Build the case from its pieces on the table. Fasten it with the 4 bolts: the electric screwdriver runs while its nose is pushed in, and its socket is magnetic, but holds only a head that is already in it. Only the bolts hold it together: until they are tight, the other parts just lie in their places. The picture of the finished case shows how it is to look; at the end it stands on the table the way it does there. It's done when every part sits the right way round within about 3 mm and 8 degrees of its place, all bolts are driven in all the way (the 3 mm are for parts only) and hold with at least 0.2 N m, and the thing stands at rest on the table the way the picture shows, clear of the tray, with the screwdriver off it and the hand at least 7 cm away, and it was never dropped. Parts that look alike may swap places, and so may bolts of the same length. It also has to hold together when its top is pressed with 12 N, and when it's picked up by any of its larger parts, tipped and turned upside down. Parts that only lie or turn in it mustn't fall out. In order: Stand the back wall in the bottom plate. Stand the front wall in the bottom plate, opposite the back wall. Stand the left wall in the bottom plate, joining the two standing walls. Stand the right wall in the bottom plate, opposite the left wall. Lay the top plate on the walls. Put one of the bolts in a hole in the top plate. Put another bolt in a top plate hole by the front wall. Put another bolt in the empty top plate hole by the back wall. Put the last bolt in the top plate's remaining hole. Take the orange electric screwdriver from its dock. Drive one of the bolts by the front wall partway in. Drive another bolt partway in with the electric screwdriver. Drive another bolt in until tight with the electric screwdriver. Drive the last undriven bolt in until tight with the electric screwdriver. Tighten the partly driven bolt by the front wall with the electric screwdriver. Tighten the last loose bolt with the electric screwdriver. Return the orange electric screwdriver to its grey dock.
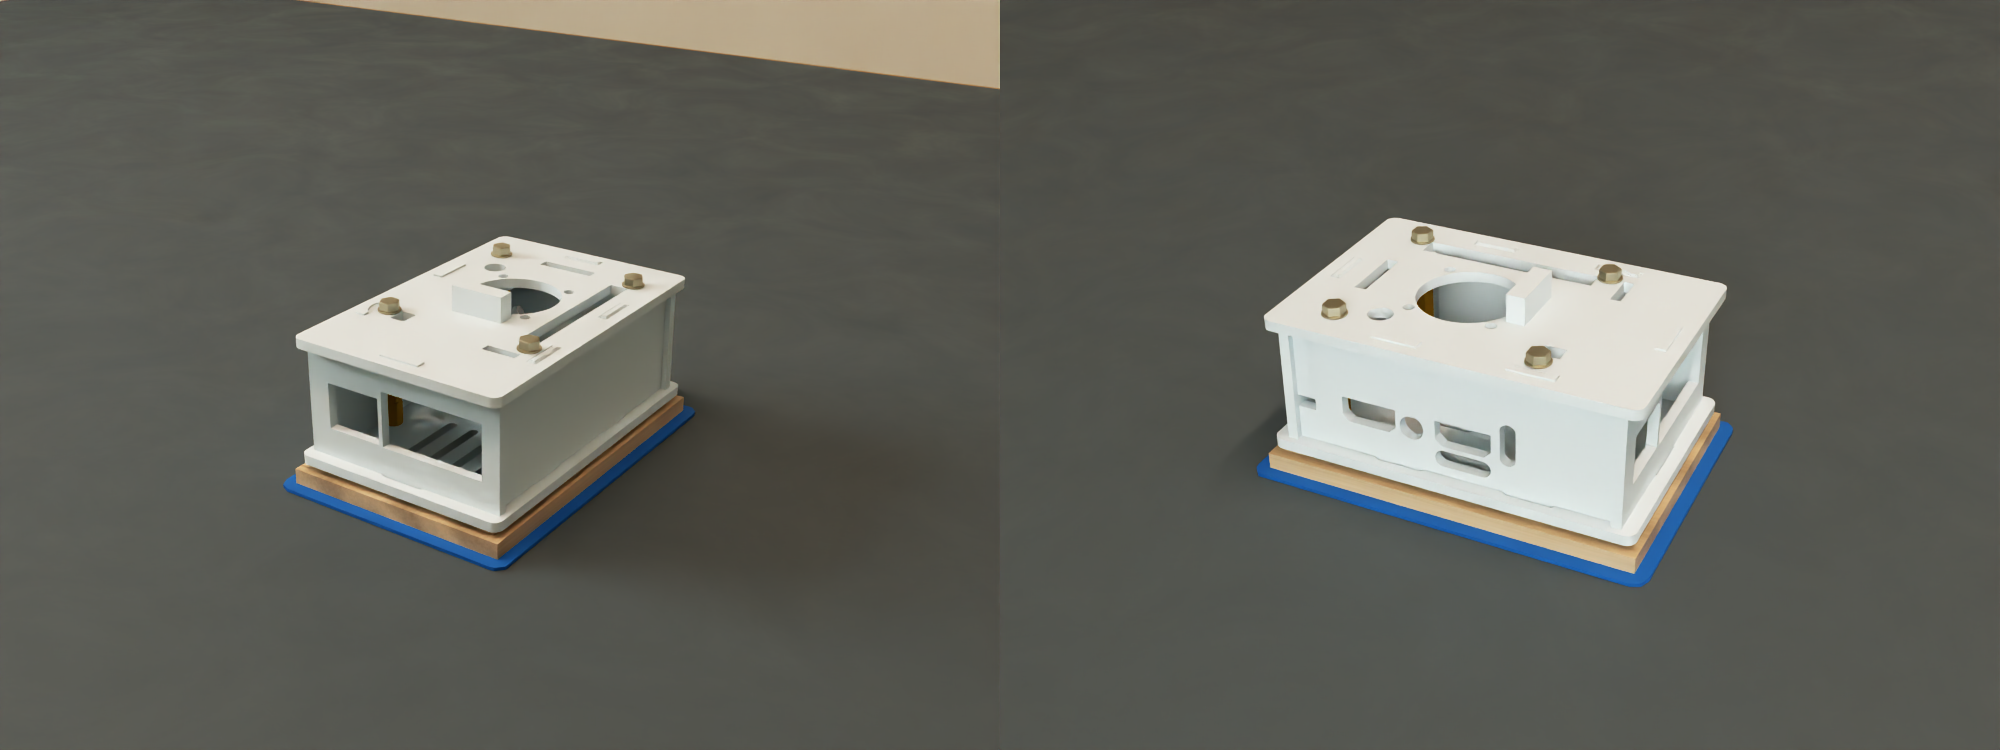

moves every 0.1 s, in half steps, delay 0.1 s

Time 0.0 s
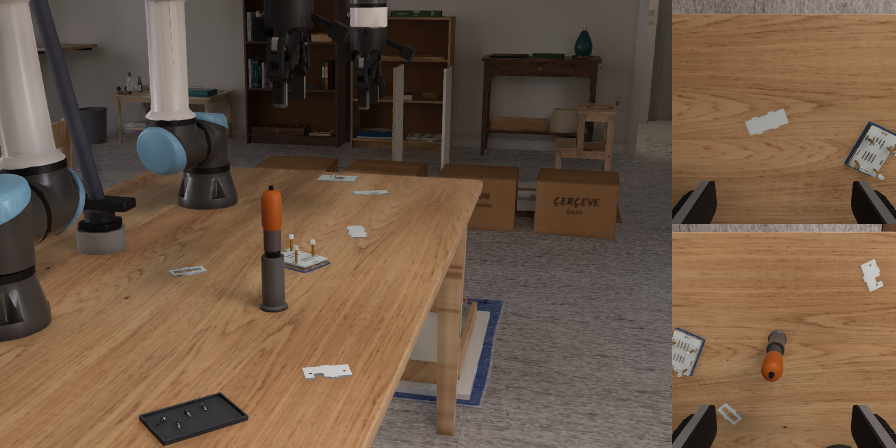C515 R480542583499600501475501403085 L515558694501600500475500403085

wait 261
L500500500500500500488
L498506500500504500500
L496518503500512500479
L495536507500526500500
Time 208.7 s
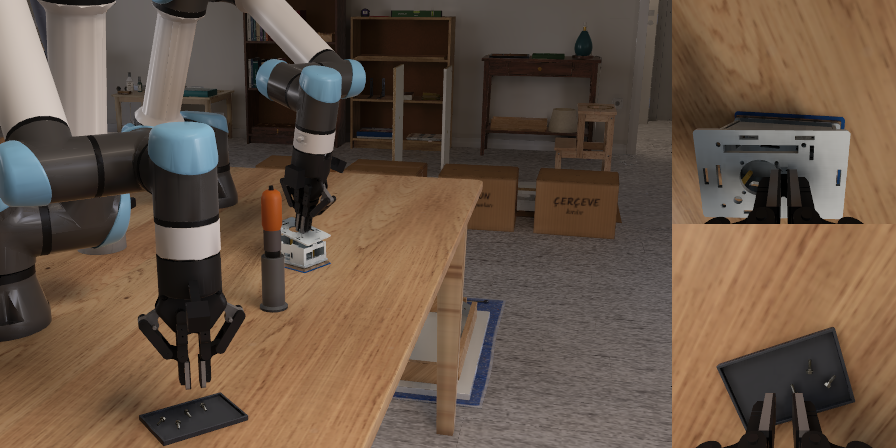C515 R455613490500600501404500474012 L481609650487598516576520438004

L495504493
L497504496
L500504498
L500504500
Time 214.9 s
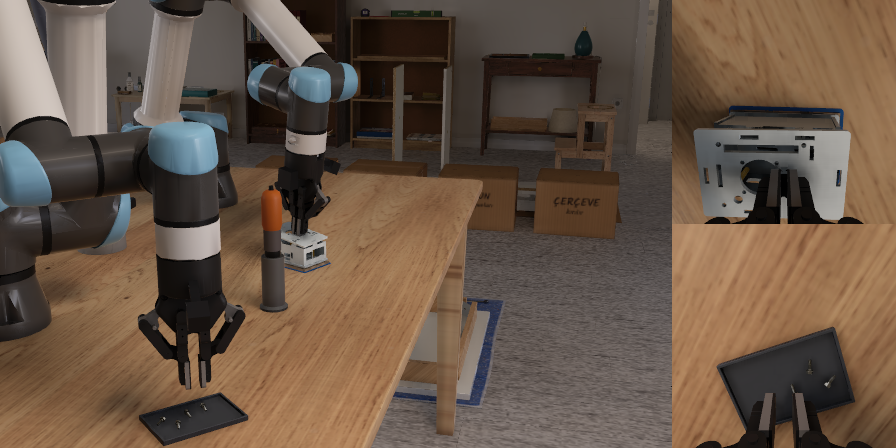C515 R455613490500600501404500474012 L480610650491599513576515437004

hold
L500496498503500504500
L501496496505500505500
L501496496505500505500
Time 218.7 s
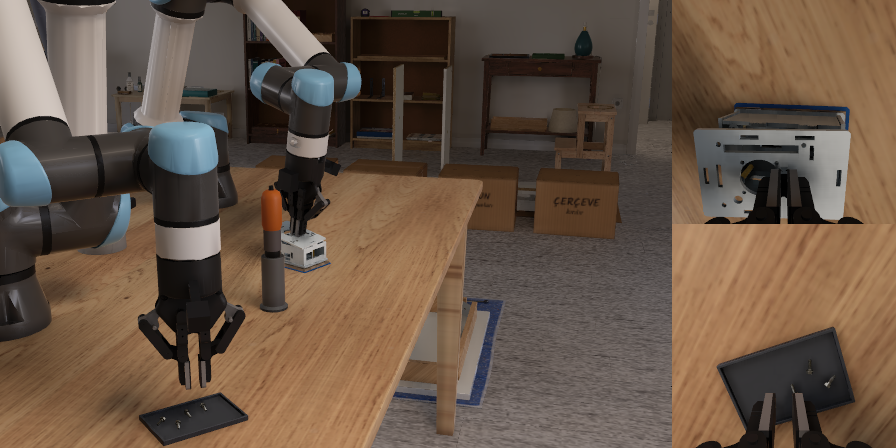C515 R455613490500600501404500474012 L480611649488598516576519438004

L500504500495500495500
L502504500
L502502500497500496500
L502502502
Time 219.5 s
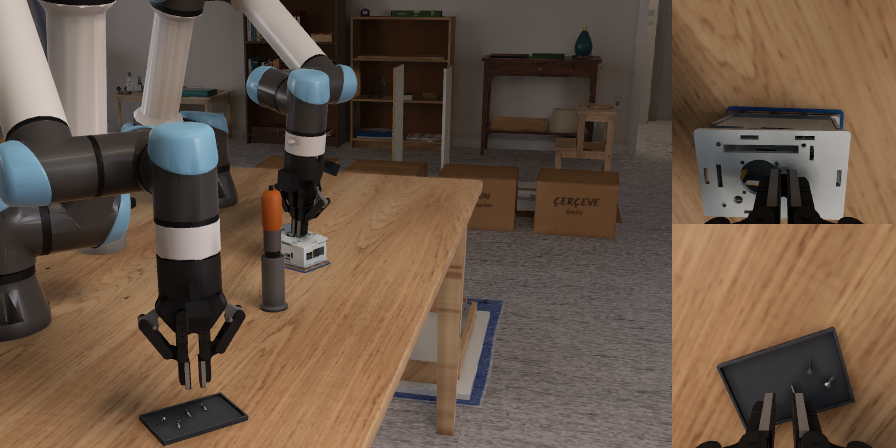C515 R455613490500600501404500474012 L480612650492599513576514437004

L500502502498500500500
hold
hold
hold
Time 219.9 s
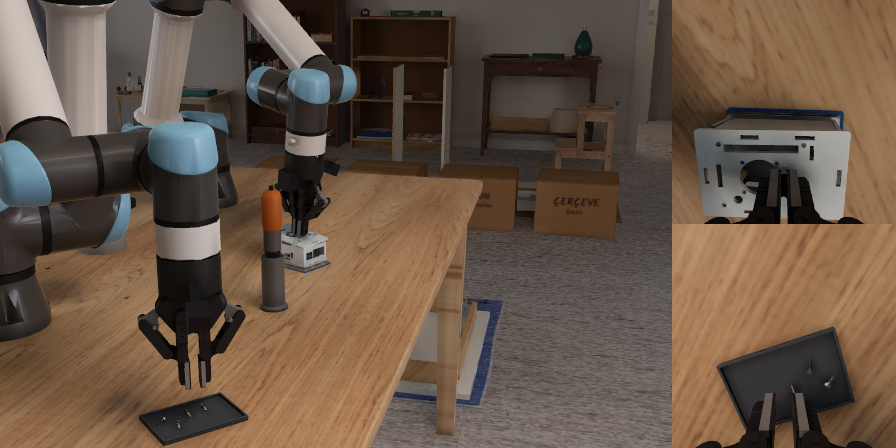C515 R455613490500600501404500474012 L480612650492599512576514437004

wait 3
L498500500
hold
L500502500
L502502498498500500500
L502502498496500501500
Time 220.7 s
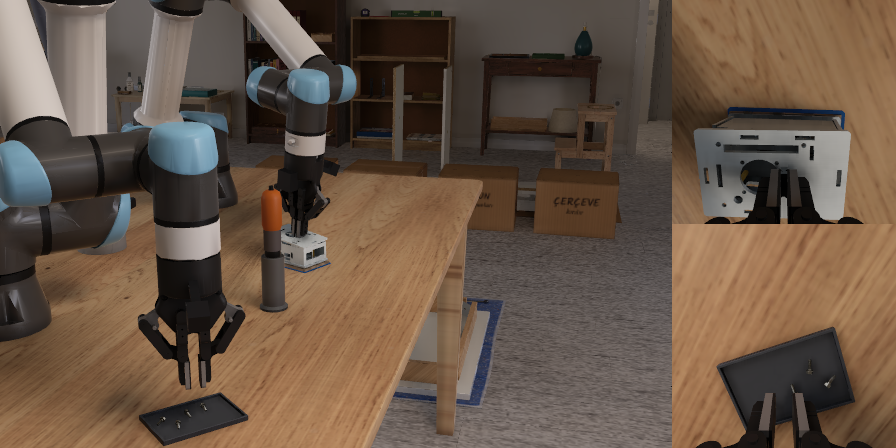C515 R455613490500600501404500474012 L480612650492599512576514437004

L502502500496500501500
L500502500496500501500
L498504500
L498504498498500500500
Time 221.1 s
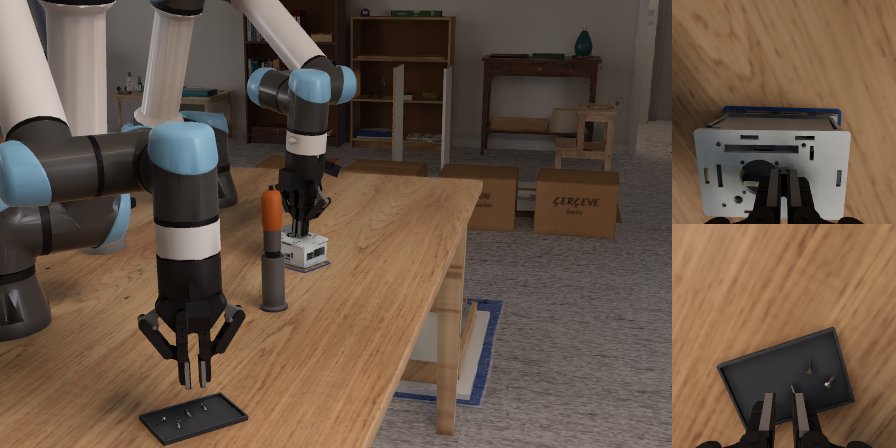C515 R455613490500600501404500474012 L481612650492599509576512437004

L498502498
L496502501
L496502503498500500500
L498502502496500499500
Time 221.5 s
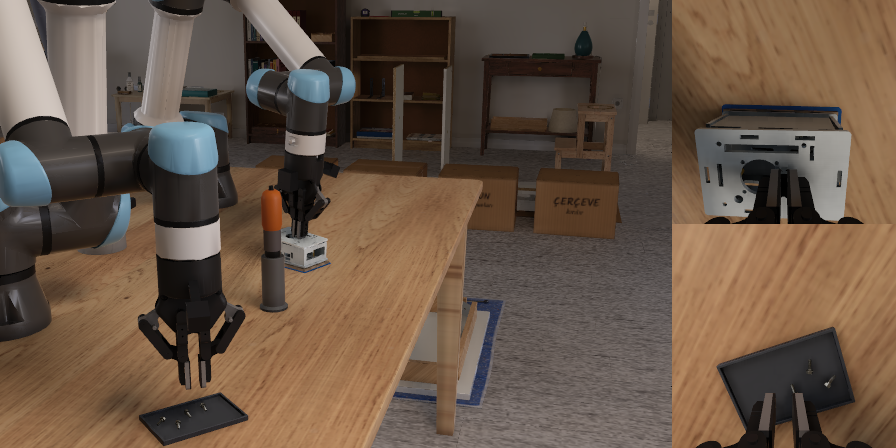C515 R455613490500600501404500474012 L480612650492599508577511437004

L498504502493500497500
L498504502493500495500
L500506502493500493500
L500504502495500495500
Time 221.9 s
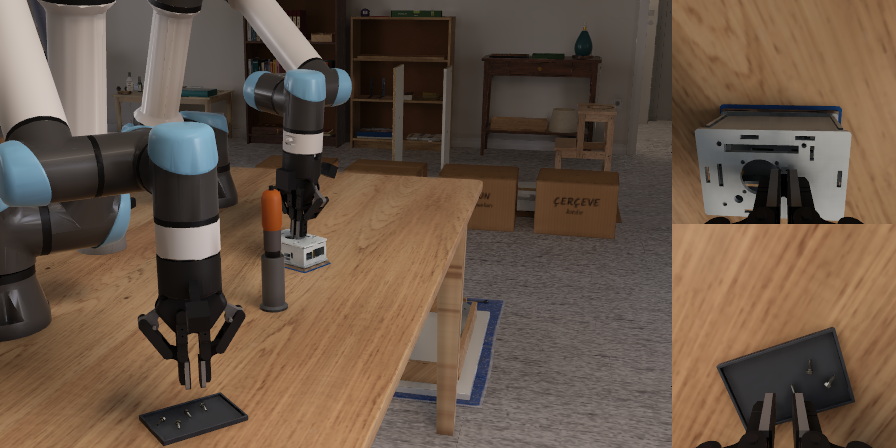C515 R455613490500600501404500474012 L480613650495600503577506436004

L500504500497500496500
L502504500
L502506498
hold
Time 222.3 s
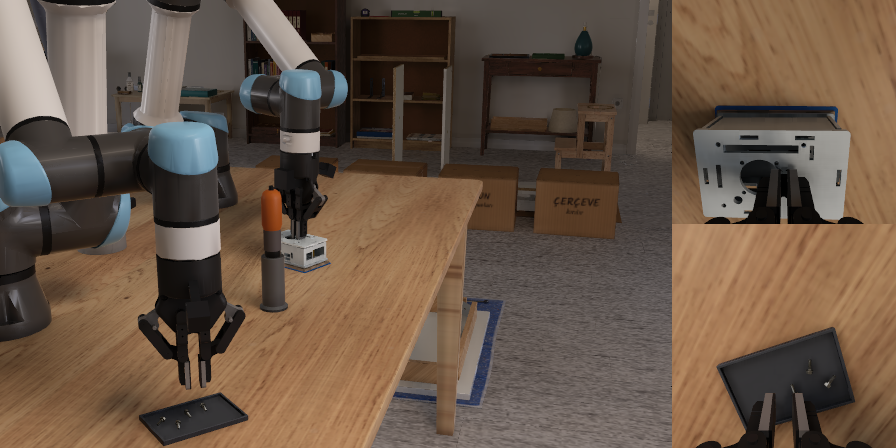C515 R455613490500600501404500474012 L480613650497600501577503436004

L500506500
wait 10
L500502500
L498500500
L498498502
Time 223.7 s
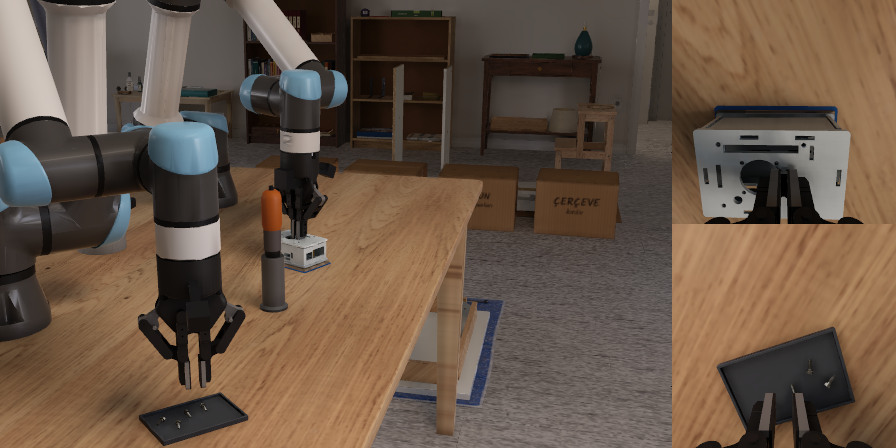C515 R455613490500600501404500474012 L480613650497600501577502436004

hold
hold
L502498498500502500500
L502498498500500500500
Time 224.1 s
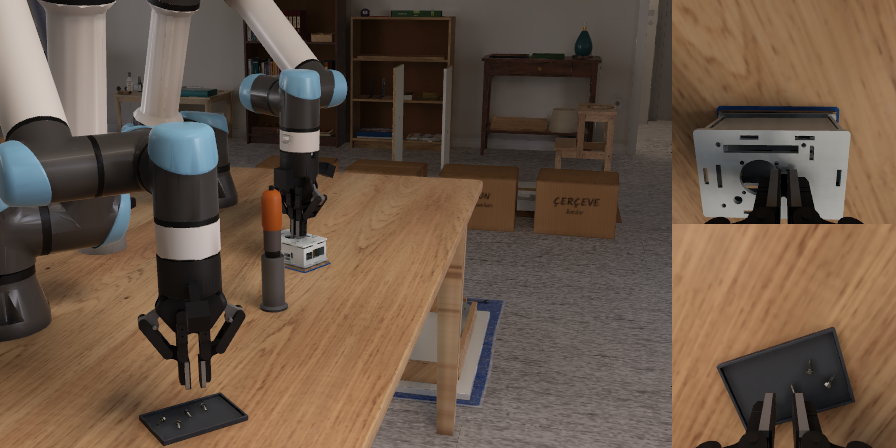C515 R455613490500600501404500474012 L480612650497600501577503436004

L500498500
hold
L498498500500502500500
L500498500500500500500
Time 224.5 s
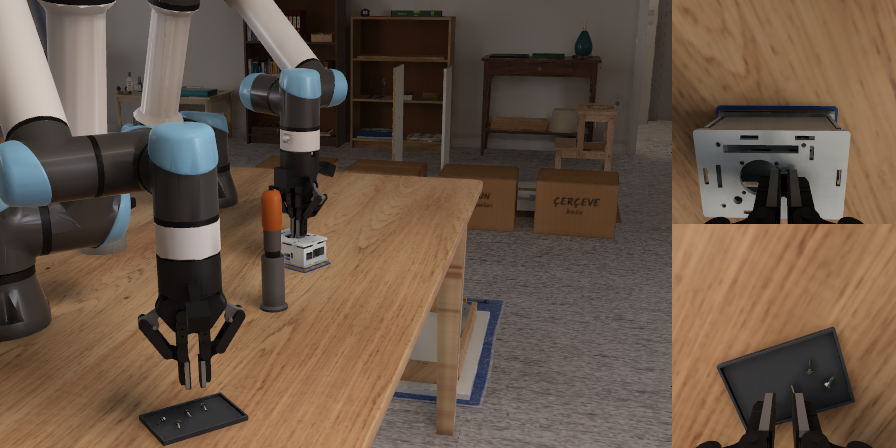C515 R455613490500600501404500474012 L480612650497600501577503436004

L500500498500498500500
L500500500500500500500
L500500502500502500500
L500498502500500500500
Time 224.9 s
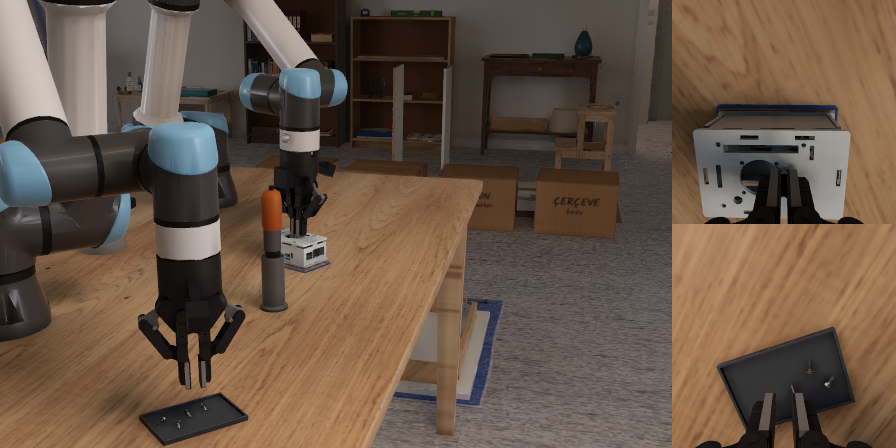C515 R455613490500600501404500474012 L480612650497600501577503436004

L500500498500498500500
L500498498500500500500
L500498500500502500500
L500496502
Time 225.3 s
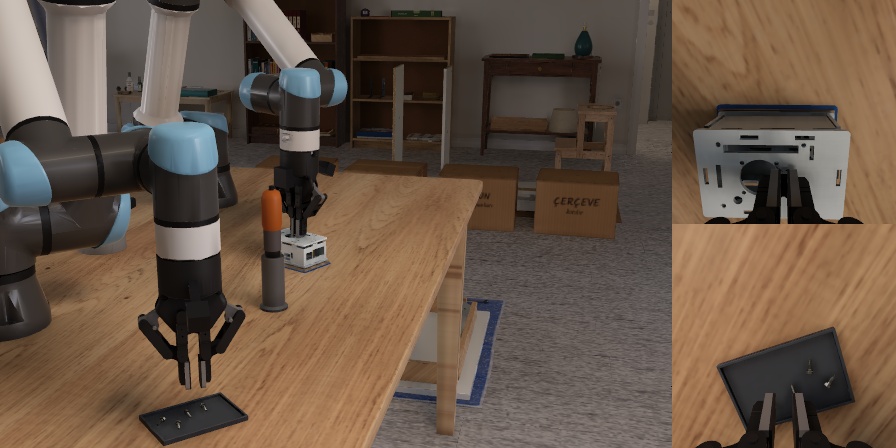C515 R455613490500600501404500474012 L480612650497600501577503436004

L500494500
L502492500
L502488500
L505478505
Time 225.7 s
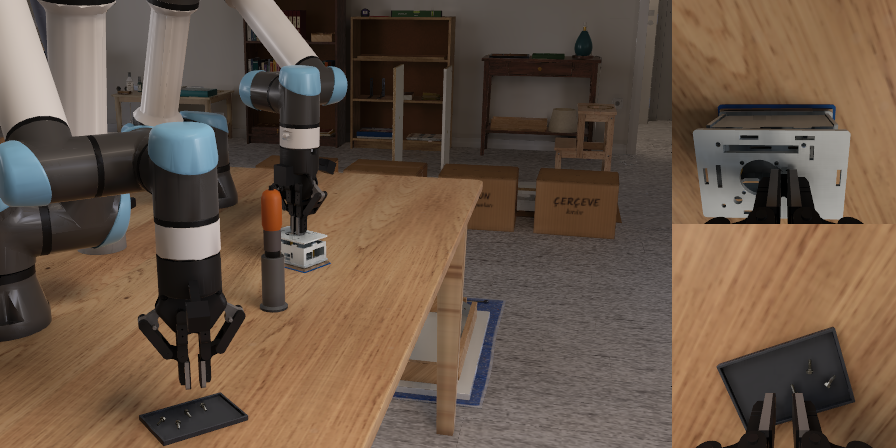C515 R455613490500600501404500474012 L480610650497600501576502435004

L510466513500498500500
L519452521
L524442529
L529440534
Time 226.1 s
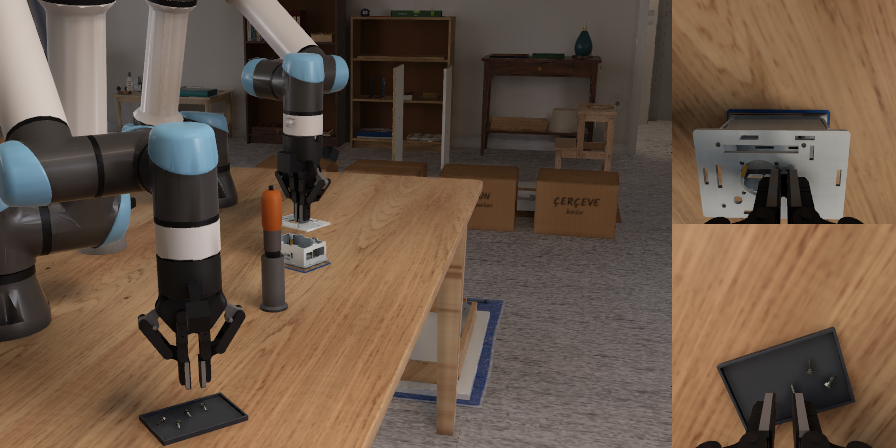C515 R455613490500600501404500474012 L483602654498600500577502436004

L527448532
L522464525
L513476516
L505488507
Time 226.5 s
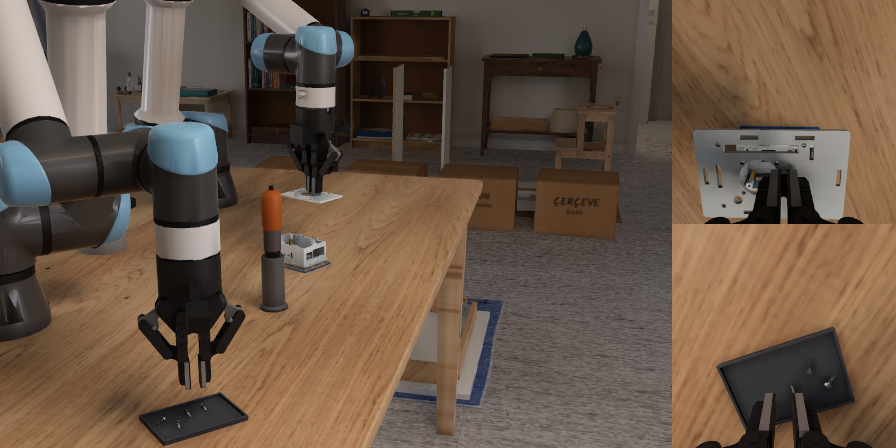C515 R455613490500600501404500474012 L488592660497600500577502436004

hold
L500500500
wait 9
L500502498
L499508496502500500500
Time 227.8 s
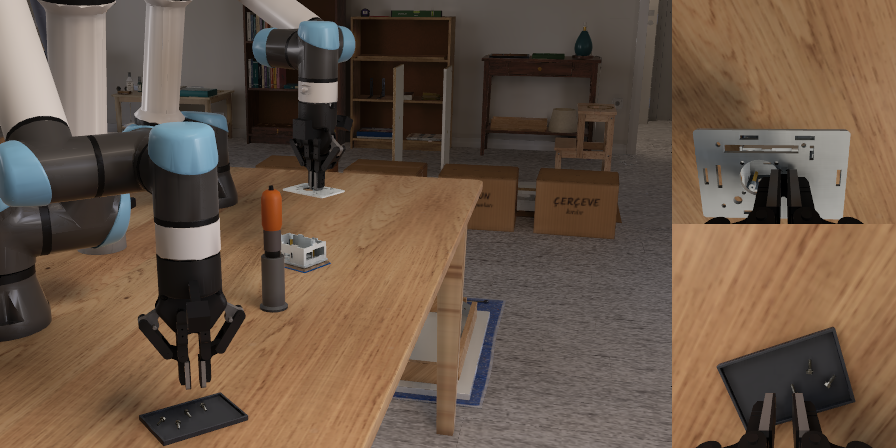C515 R455613490500600501404500474012 L488591661497600501577502436004

L497516492504500501500
L492526489507500505500
L487538484509500507500
L485548478511500508500
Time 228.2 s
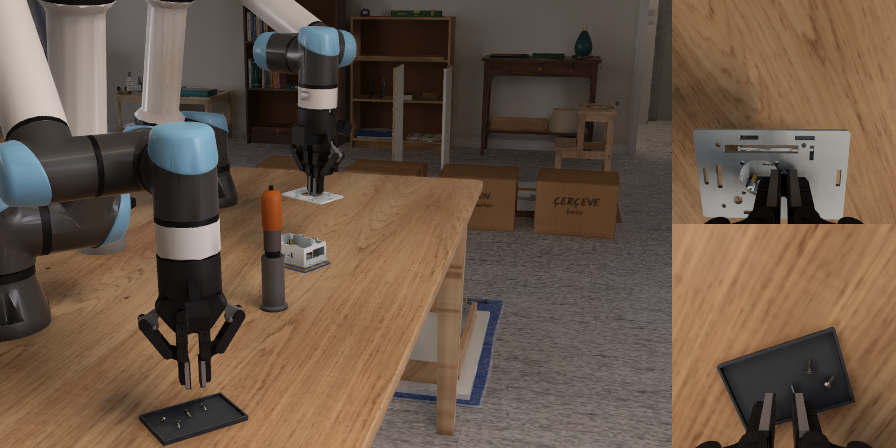C515 R455613490500600501404500474012 L488594659496600504577506436004

L482552474513500508500
L482548476511500506500
L485540480509500507500
L490528487507500505500
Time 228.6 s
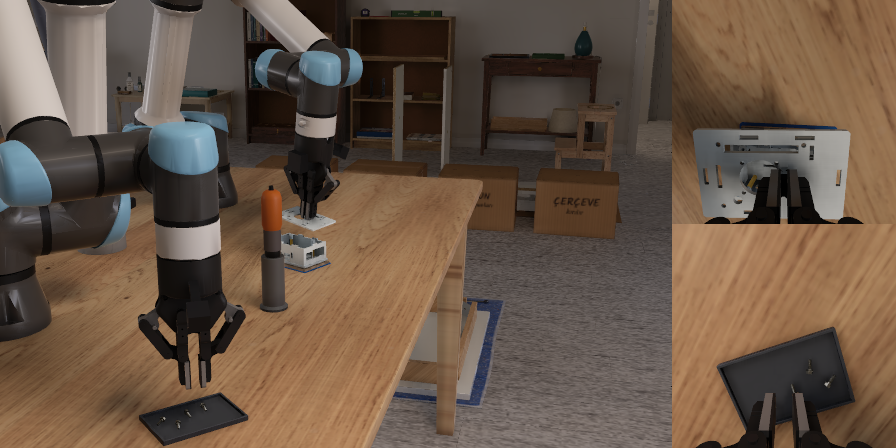C515 R455613490500600501404500474012 L484606653489598514576517438004

L495518493
L495508497
L498502498
hold
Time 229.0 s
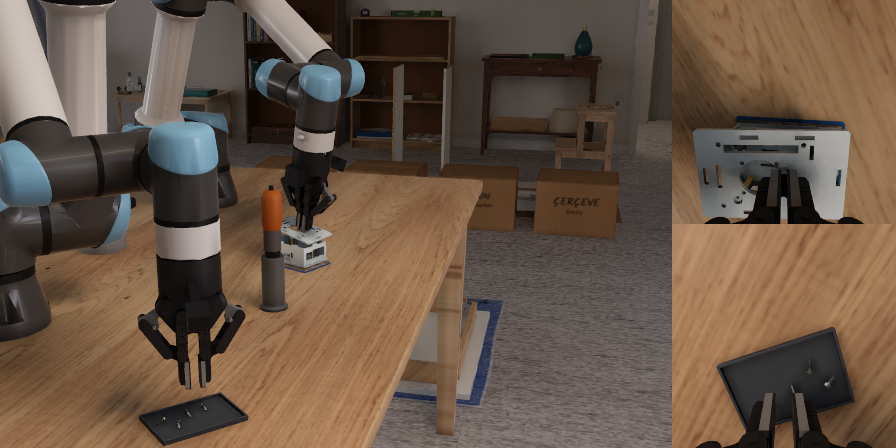C515 R455613490500600501404500474012 L482609652488598516576520438004

hold
hold
L500500500502500502500
hold
hold
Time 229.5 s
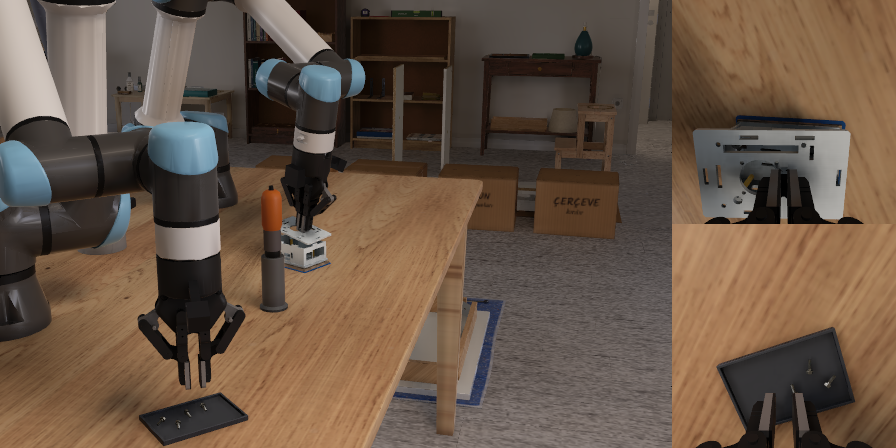C515 R455613490500600501404500474012 L482610652487598517576521438004

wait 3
L497500496
L497500492
L494502487500500498500
L492502485
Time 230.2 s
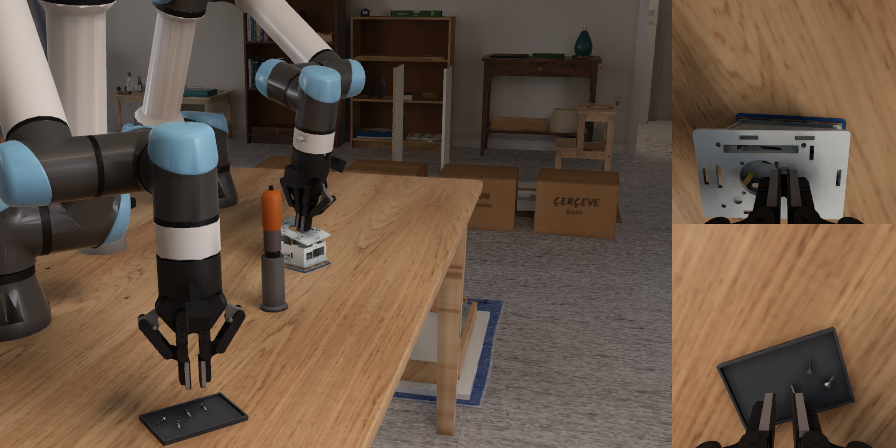C515 R455613490500600501404500474012 L482610651487598517576521438004

L492502489
L497504496
L500506498
L500506500
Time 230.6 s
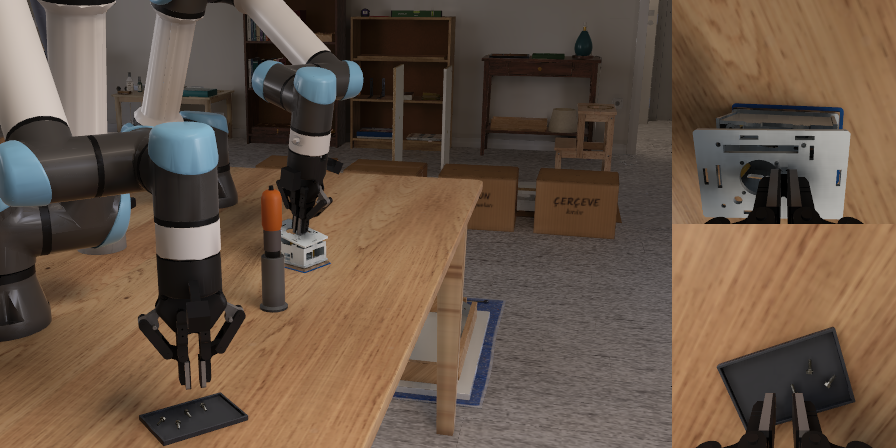C515 R455613490500600501404500474012 L481610649488598517576520438004

L498504502
L496502503
L496500503
hold
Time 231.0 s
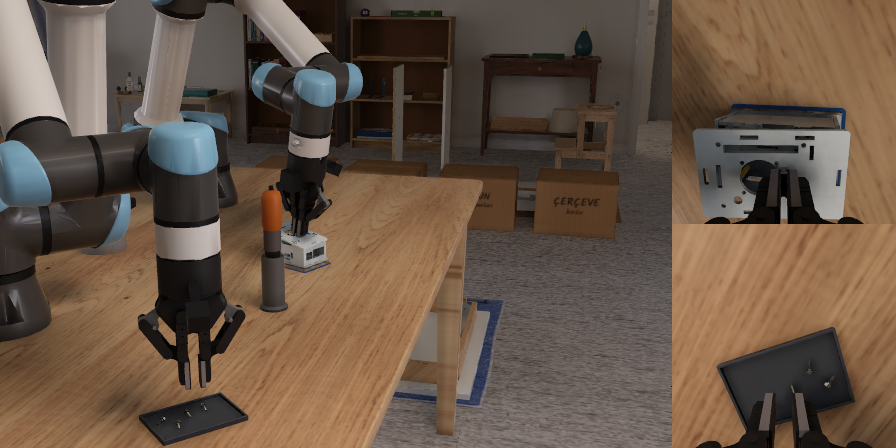C515 R455613490500600501404500474012 L480611649488598517576520438004

L498500500
hold
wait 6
L500502500498500498500
L500502500495500497500
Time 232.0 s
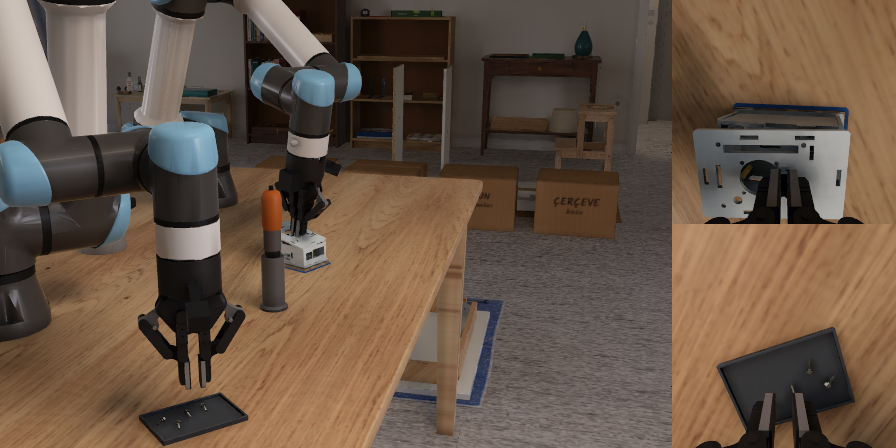C515 R455613490500600501404500474012 L480611649488598516576520438004

L500502500495500497500
L502502500497500496500
L502502502497500496500
L502502502497500496500
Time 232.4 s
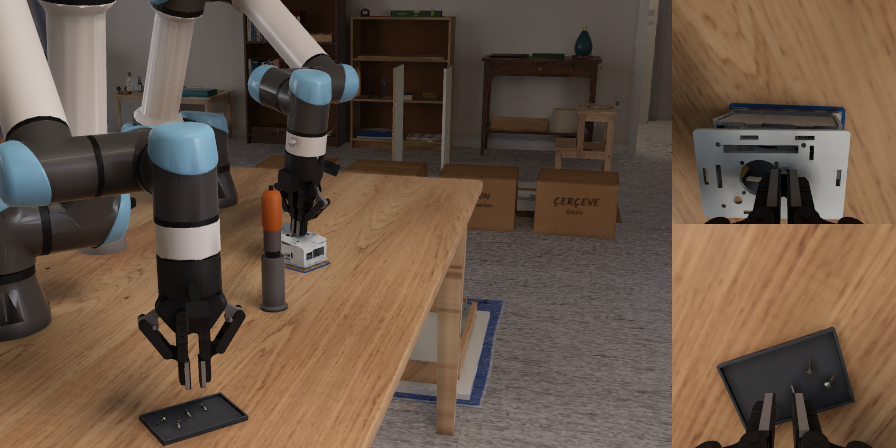C515 R455613490500600501404500474012 L480611649491599514577516438004

hold
L500502502
L503502504
L503502504498500500500
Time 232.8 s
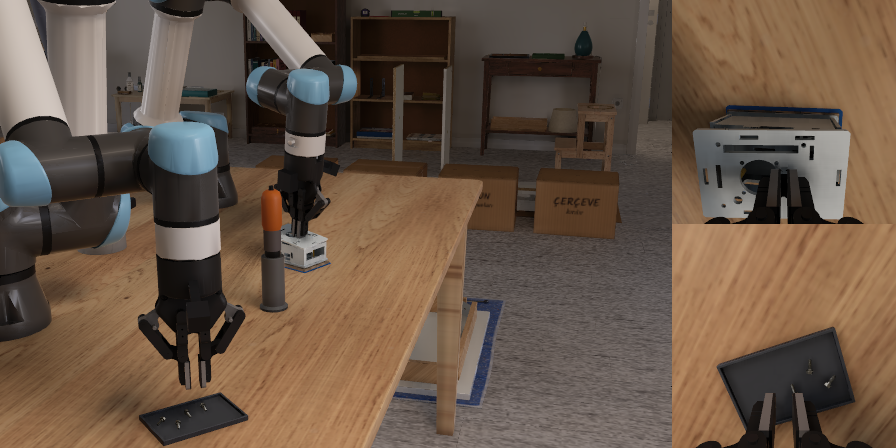C515 R455613490500600501404500474012 L480612649492599513577514437004

L500502502
hold
L498500500
hold
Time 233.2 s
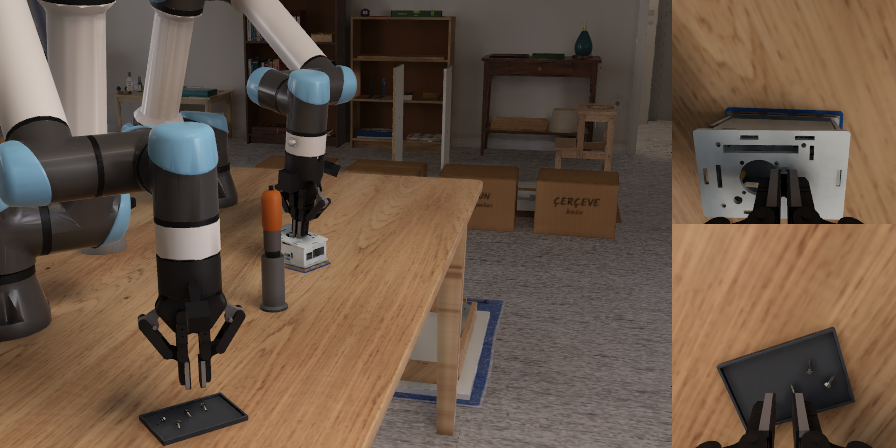C515 R455613490500600501404500474012 L480612650492599512577514437004

hold
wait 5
L502500500498500500500
L504500499496500501500
L502502500494500501500
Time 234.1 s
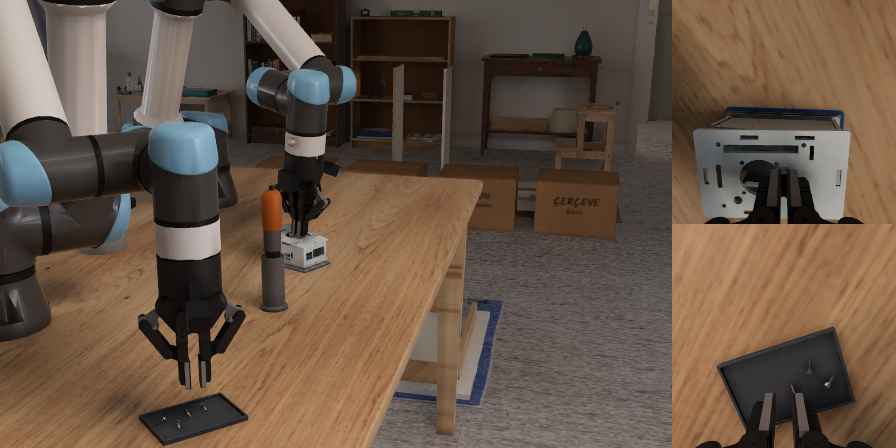C515 R455613490500600501404500474012 L481612650492599511577513437004

hold
L500502500496500499500
L500500498
L498500498
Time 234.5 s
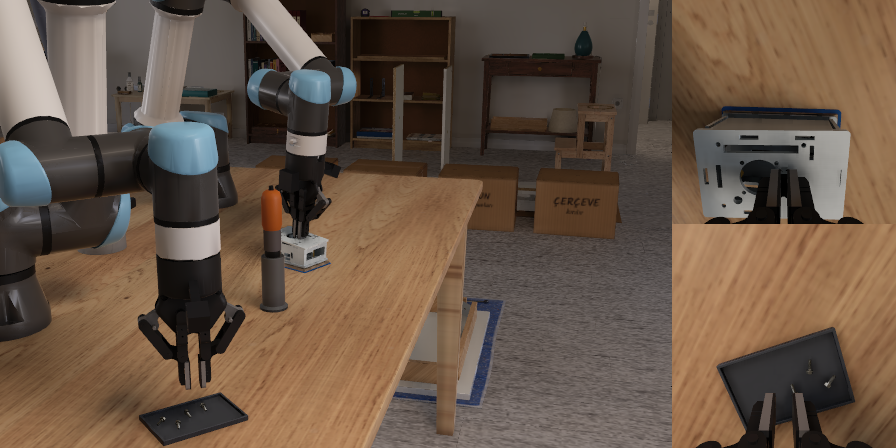C515 R455613490500600501404500474012 L481612650492599508577511437004

hold
L496500501498500502500
L496500503496500501500
L498502502493500497500
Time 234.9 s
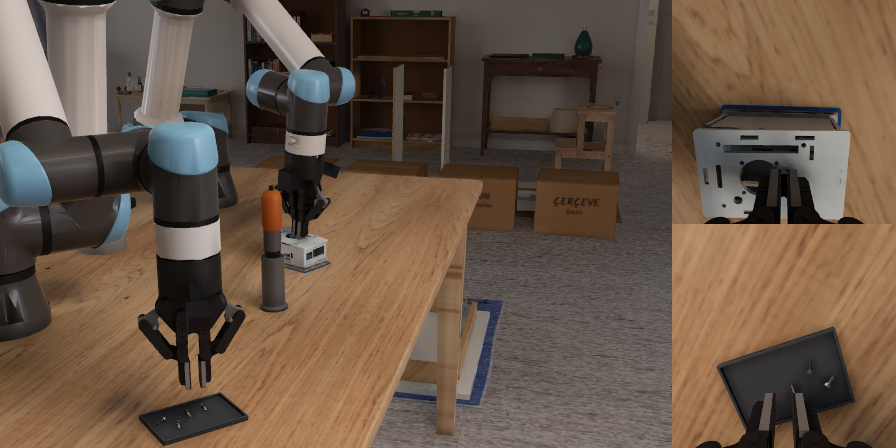C515 R455613490500600501404500474012 L480612650492599507577511437004

L499504504493500495500
L499504504493500493500
L500506502495500495500
L500506500497500496500
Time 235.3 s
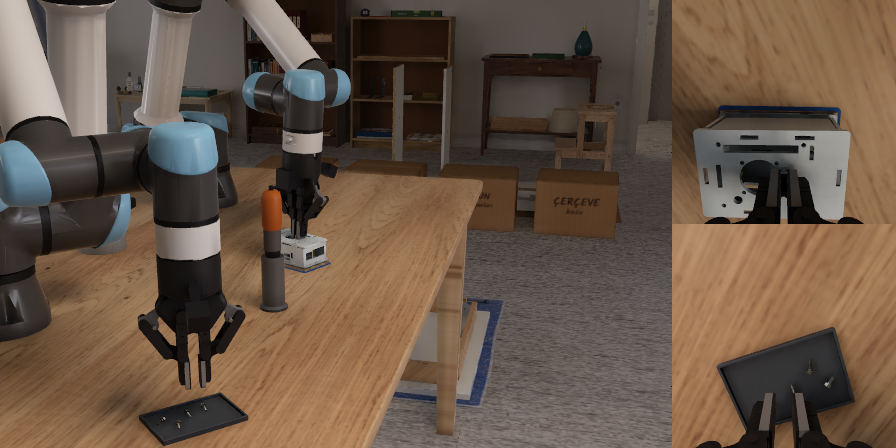C515 R455613490500600501404500474012 L480613650496600501577504436004

L500506498498500498500
hold
hold
hold
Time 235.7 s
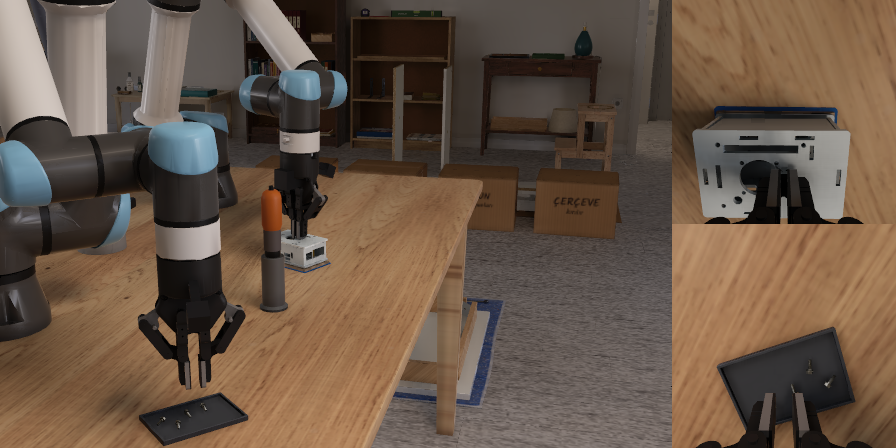C515 R455613490500600501404500474012 L480613650498600501577502436004

hold
hold
hold
hold
hold
L498504500
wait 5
L498502500
L498500500500498500500
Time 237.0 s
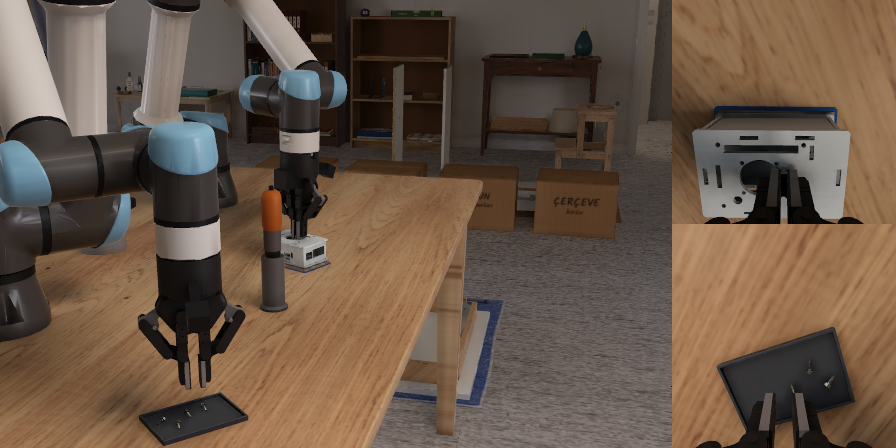C515 R455613490500600501404500474012 L480613650498600500577502436004

hold
L500500498500500500500
L502498498500502500500
hold
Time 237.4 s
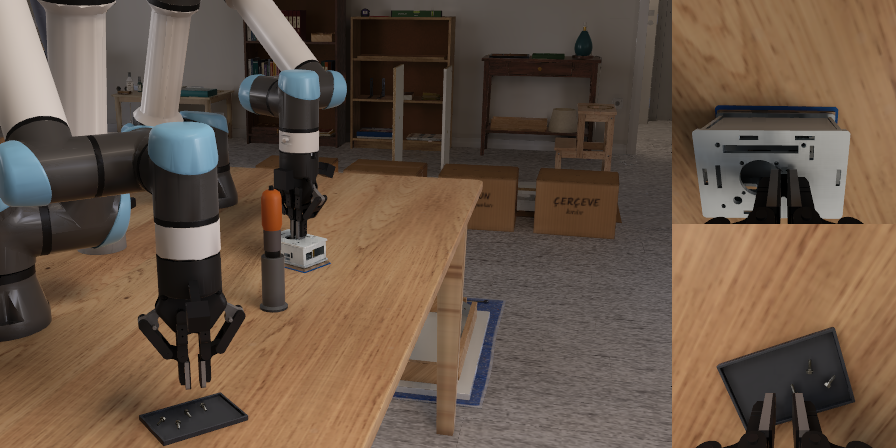C515 R455613490500600501404500474012 L480613650498600501577502436004

L502498502500498500500
hold
L498500500500502500500
L498500498
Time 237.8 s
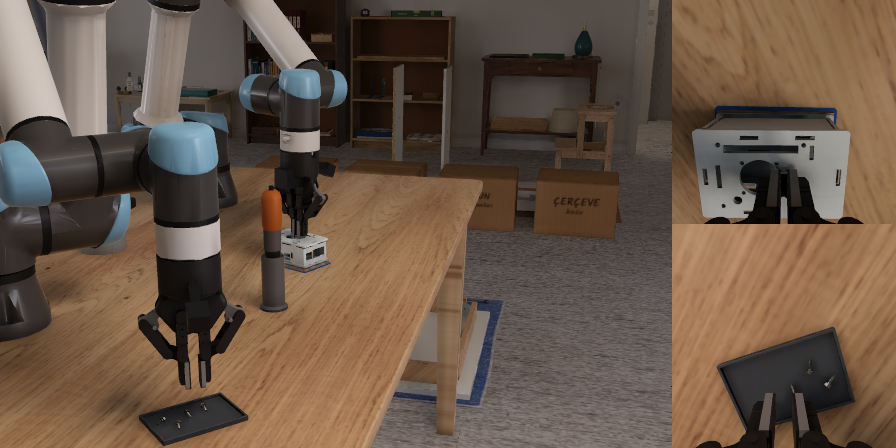C515 R455613490500600501404500474012 L480612650498600501577502436004

L500498498500498500500
L502498500
L500498502500502500500
hold
